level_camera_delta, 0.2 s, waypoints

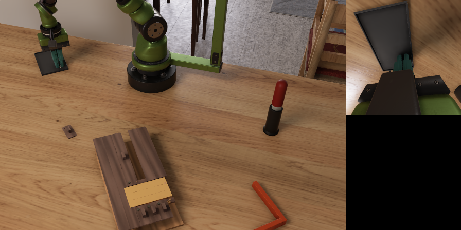R -408 841 1190, 0 100 0, 90 0 43, 6. Camera 856, 0 68 74, 100 -1 0

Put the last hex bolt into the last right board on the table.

R500497500500500500494
